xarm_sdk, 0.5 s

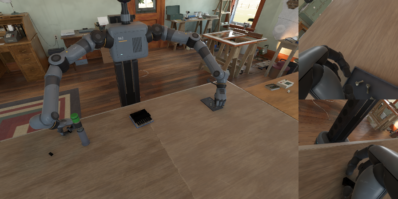R 404 -530 1, 0 0 -100, -59 81 0, 11, tips 17 27 108, 26 66 109, 6 44 75, -13 41 66. L 595 480 24, 0 -1 -100, -87 49 0, 5, tips 17 -31 108, 25 -61 109, 6 -44 75, -13 -40 67. Base. Camera 1181 -288 722, -74 30 -60, 38 92 -2
right.set_servo_cartesian([404.1, -530.1, 1.2, -180.0, 0.0, -143.8])
right.set_gripper_position(96)
right.move_thumb(16.8, 27.2, 107.5)
right.move_index(25.6, 65.5, 109.2)
right.move_middle(5.6, 43.6, 74.8)
right.move_ring(-13.1, 40.6, 66.5)
left.set_servo_cartesian([594.6, 480.3, 24.1, -179.9, -0.3, -119.5])
left.set_gripper_position(42)
left.move_thumb(17.1, -31.5, 107.6)
left.move_index(25.2, -61.3, 109.0)
left.move_middle(5.6, -44.0, 74.9)
left.move_ring(-13.1, -40.4, 66.8)
base.move(0.0, 0.0, 0.0)

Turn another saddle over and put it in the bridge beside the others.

right.set_servo_cartesian([404.2, -530.2, -1.0, -179.9, 0.0, -143.8])
right.set_gripper_position(98)
right.move_thumb(16.9, 27.1, 107.5)
right.move_index(25.2, 66.4, 109.5)
right.move_middle(5.6, 43.6, 75.0)
right.move_ring(-13.2, 40.6, 66.6)
left.set_servo_cartesian([594.8, 480.2, 24.1, -179.9, -0.3, -119.5])
left.set_gripper_position(39)
left.move_thumb(17.2, -31.5, 107.6)
left.move_index(25.0, -60.8, 109.2)
left.move_middle(5.6, -44.1, 75.0)
left.move_ring(-13.2, -40.4, 66.9)
base.move(0.1, 0.0, 0.0)
